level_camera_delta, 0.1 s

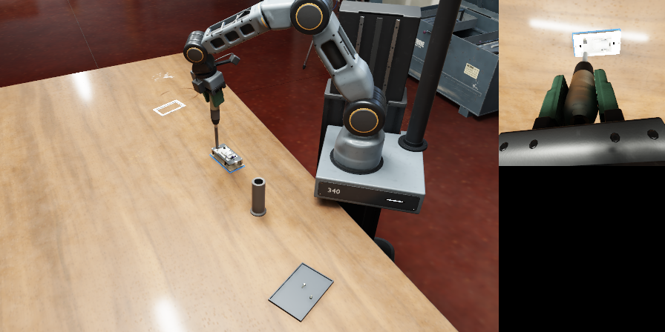R -111 702 1250, 19 97 17, 66 0 -75, 30. Base. Camera 934, 0 61 79, 100 0 0

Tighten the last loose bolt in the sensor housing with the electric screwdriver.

R502496502500500500470 B500500500
